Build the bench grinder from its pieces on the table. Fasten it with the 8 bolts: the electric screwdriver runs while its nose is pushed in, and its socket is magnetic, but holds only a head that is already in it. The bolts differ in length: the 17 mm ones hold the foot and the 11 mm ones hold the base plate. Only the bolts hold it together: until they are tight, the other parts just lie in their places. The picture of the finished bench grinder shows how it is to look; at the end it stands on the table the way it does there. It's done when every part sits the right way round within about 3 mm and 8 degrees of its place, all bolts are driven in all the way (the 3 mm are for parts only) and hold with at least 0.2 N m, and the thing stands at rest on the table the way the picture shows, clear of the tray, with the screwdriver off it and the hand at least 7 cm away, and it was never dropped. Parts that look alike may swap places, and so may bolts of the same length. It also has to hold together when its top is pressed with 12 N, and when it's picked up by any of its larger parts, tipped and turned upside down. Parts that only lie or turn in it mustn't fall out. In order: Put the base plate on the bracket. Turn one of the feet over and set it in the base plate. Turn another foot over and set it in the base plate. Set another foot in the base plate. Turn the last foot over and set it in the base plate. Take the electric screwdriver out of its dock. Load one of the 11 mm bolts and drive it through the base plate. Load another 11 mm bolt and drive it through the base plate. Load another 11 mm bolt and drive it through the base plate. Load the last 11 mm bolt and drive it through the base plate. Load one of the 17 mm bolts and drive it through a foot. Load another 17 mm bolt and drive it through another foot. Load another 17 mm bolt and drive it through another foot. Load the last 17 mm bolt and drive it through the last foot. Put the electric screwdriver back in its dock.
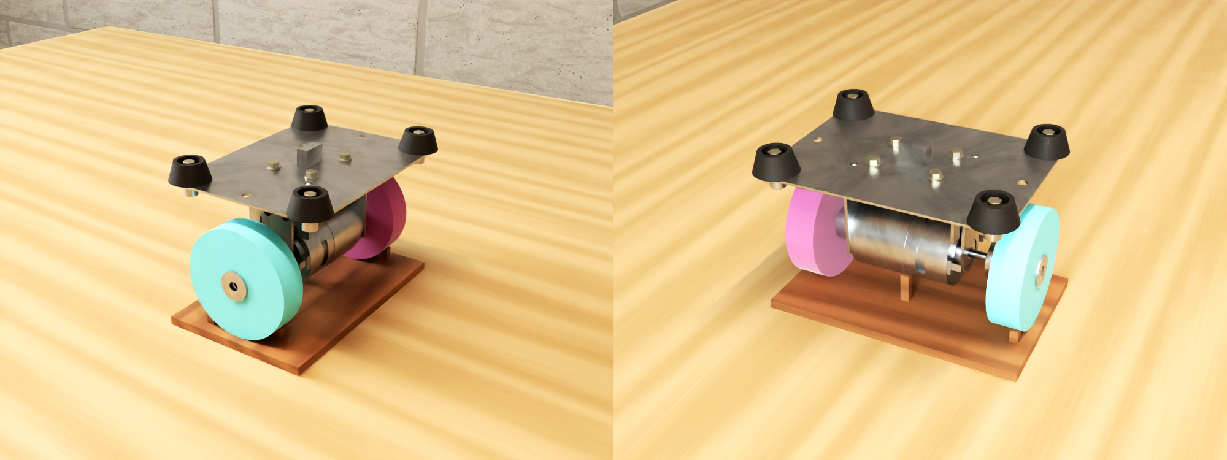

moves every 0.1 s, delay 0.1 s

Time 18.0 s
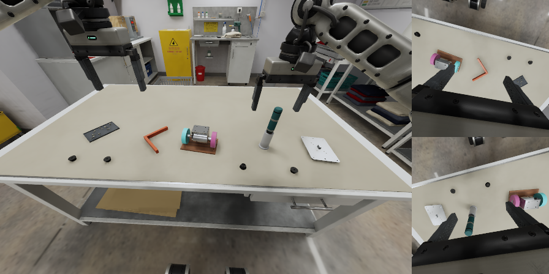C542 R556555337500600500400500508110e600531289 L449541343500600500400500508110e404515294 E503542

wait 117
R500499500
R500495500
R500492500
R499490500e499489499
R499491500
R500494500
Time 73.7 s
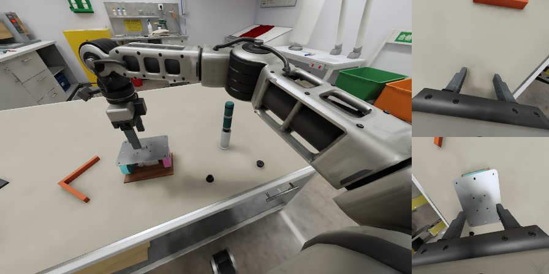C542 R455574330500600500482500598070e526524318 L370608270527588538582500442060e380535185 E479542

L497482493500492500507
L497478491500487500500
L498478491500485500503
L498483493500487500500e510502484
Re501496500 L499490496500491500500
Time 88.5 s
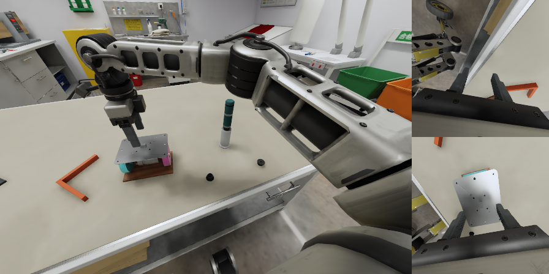C542 R455572330500600500482500598070e526522317 L403596253530590530448489585051e391529167 E479542

L498495499511533511500
L498496499511533512504
L498496499512533512500e504506496
L499496498512534512500
L499497498512534512500
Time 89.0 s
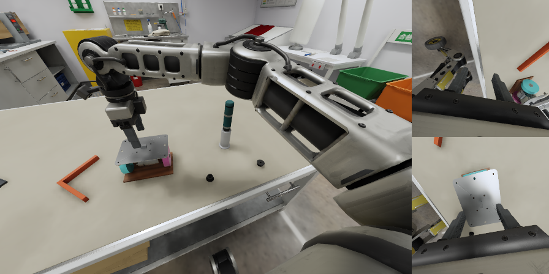C542 R455573330500600500482500598070e526522318 L402595252530590531503466594055e393531165 E479542

L499497499512534512504
L499499498512533512500e502505497
L499500498512533512500
L499500499512533512500
L499501499511533512504e502505498
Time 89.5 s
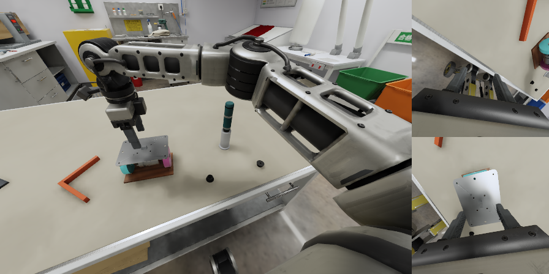C542 R455574330500600500482500598070e526523318 L402595252531589533563455563059e395535163 E479542

L499500499512533513500
L499500498512533513500
L499500499512533513500e502505498
L498501498512533513505
L498500498512533513500
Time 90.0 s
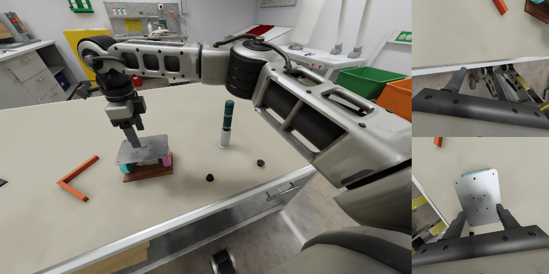C542 R455573330500600500482500598070e526522318 L401593251531589534595468497068e396535162 E479542

L498500498512533513500
L499501498511531512500e502506498
L499501499510528511500
L500500499508522509500
L500499499505515506505
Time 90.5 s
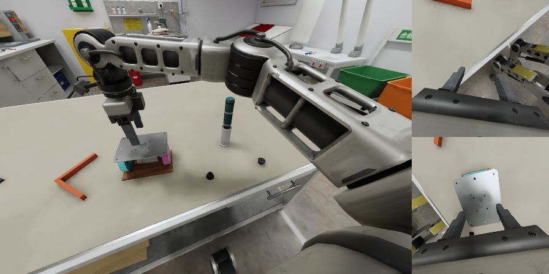C542 R455570330500600500482500598070e526521317 L400592250531588535581494442068e397536160 E479542

L500500500502508503500
L499500500501503501497
hold
L500500500
hold
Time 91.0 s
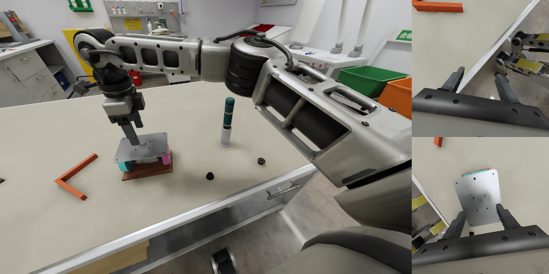C542 R455570330500600500482500598070e526521317 L400592250531588535575500434070e397536160 E479542

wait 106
L498500500500499500500
L493499500500497500500
L486498500500495500500
L477497499500492500500
L468497498500489500500
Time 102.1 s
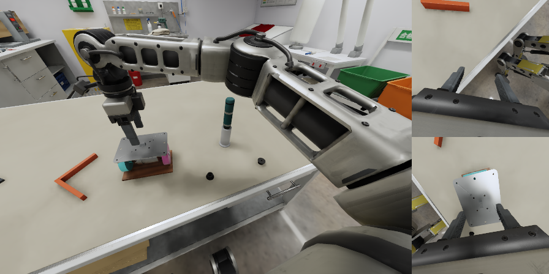C542 R455570330500600500482500598070e526521317 L396591250529588537578500438070e397536160 E479542

L460497498500486500500
L456497499500484500500e497503503
L454499498500483501500
L453501497500484501500
L453503497500484500500
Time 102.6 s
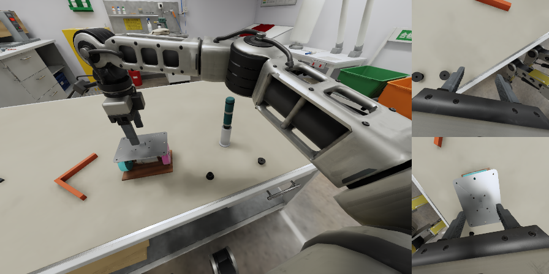C542 R455570330500600500482500598070e526521317 L373590250518588544592500462070e396536161 E479542

L456505498500485500500
L462505498500486501500e493502508
L471503498500489501500
L480502498500493500500
L488502499500496500500
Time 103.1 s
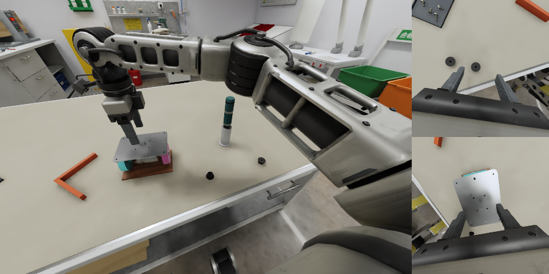C542 R455570330500600500482500598070e526521317 L353591249507588547599500485070e393535165 E479542

hold
hold
hold
hold
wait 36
L500500500500500500489
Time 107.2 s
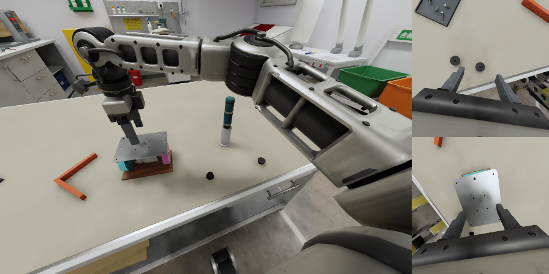C542 R455570330500600500482500598070e526521317 L351592249506588547599500487070e392535166 E479542

L500504501
L500510503500500500481
L501517506
L502522508500500500497
L502519509
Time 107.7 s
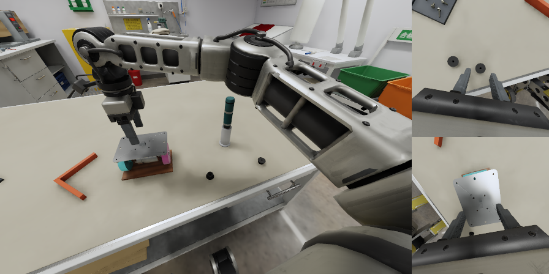C542 R455570330500600500482500598070e526521317 L352596250506588547599500487043e391535167 E479542

L501513507
L500509506
L500507504
L500505503
L500503501500500500503
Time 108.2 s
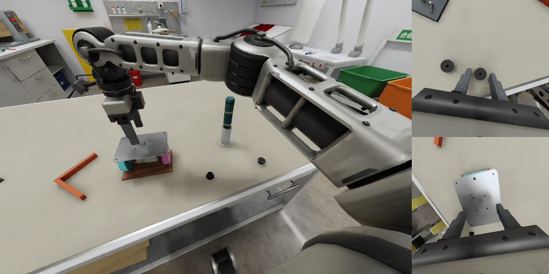C542 R455570330500600500482500598070e526521317 L352603254506588547599500487040e388535170 E479542

L500501500
L500500500500500500495
L500499500500500500479
hold
L500500500
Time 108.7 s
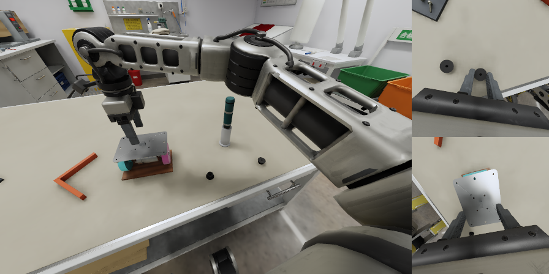C542 R455570330500600500482500598070e526521317 L352603254506588547599500487027e388535171 E479542

L500500500500500500490
L500500500500500500490
L500500500500500500490
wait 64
L500499500
L500497500
L501493500
L502487501499499500500
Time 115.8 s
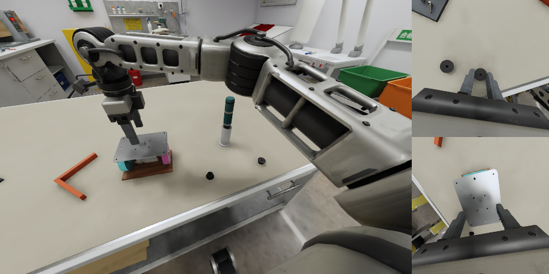C542 R455570330500600500482500598070e526521317 L352603254506588547599500487026e388535171 E479542

R501499500500501501500 L504483503497497499500e501501499
R502498499498503502500 L510480509495495497500
R504496499494508504500 L517480516492492495500
R507494499490514506500 L525483523488488493500
R510492498487520509503 L530486527485485492500
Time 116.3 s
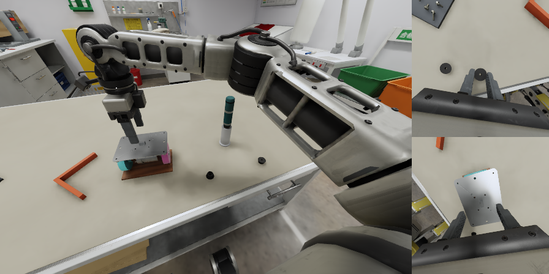C542 R456568329497600496488503599070e528521318 L357593258507591541600495495026e387534172 E479542

R511490497483525512500 L534486529484483491500
R511489497481527513494 L535485529484483491500
R512488498481528513500 L536485529484483491500
R512487498481528513500 L535485529484482490500e484498550
R512486499481528513500 L535485530483482490500
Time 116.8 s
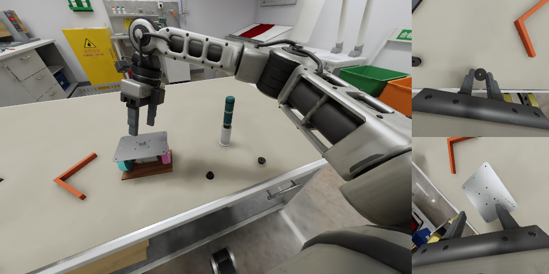C542 R461563328469592475528534590067e547527323 L375586272513598515595484527026e378534192 E479542

R512486499481528513500 L536486531484483490500e491495554
R513487500481528513500 L535487531484483491500
R513485500481528514497 L534485530484483491500e500495552
R513486502480528514500e545516490 L534485529484483491500
R513485503481528513500 L535485529484483491500e507495547
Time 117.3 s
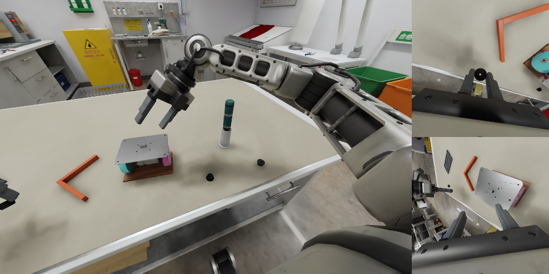C542 R468559327433569474552569550064e572536322 L394581288528596491578483561026e375536221 E479542

R513486503481528513500e541510485 L536485529484483490500
R514483503481528514500 L537484529485483490500e512492542
R515488505480528513500e536503481 L537487530484483491500
R515485506482527513497 L535485531485483492500
R514492504484524511500 L531488527486485492500
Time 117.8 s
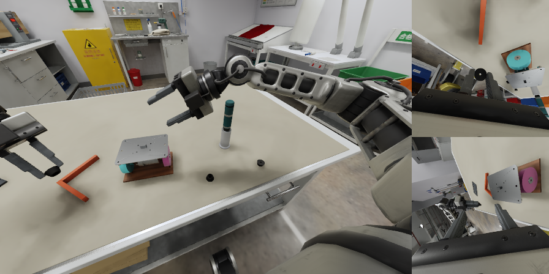C542 R475551329410543497543590495064e594539313 L414573303548584476552494585026e381534245 E479542

R512491503486521510500 L528487524488487492500
R509494503486519509500e513504490 L529486524488487493500
R506497505486519509500 L531485526487486492500e519497526
R500499508488517508500 L533483529486485492500
R490501510491513506500 L535482532485483491500
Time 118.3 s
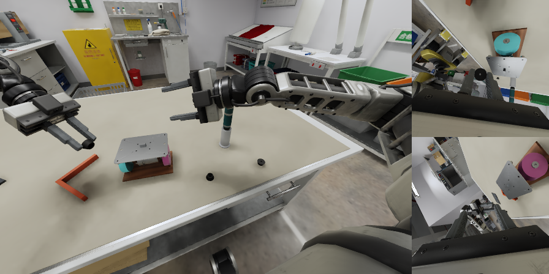C542 R481546331407529522519591462061e603540306 L429565315564571471531510594026e391533261 E479542

R481504510495508504500 L536483534485483490500
R475507511497504502500e472523514 L536485534484483490500
R475507509e472524512 L534485532484483491500
R482506506 L530487529486485492500
R489504504e487512504 L524490524489488493500
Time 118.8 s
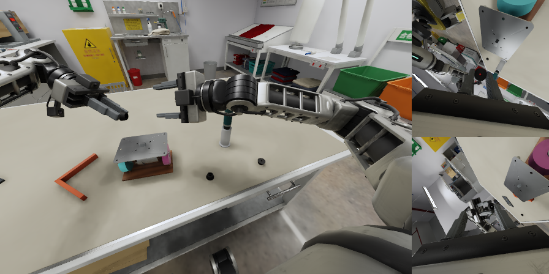C542 R472547336409524534504586450061e592550312 L450554333584549476504538592026e406532274 E479542

L517492517493492496500
L510495511496495498500
L504497505
hold
L500500500500499500500
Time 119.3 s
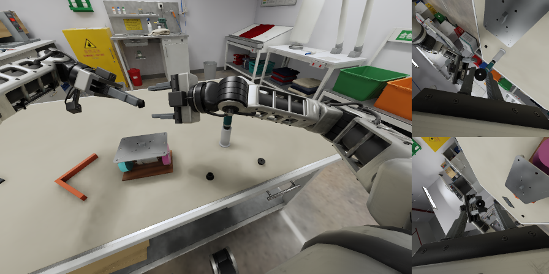C542 R469548338409524535504586450061e589553313 L459550341590540482495550586026e413532279 E479542

hold
hold
hold
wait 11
R499500500500500500491
R495501502
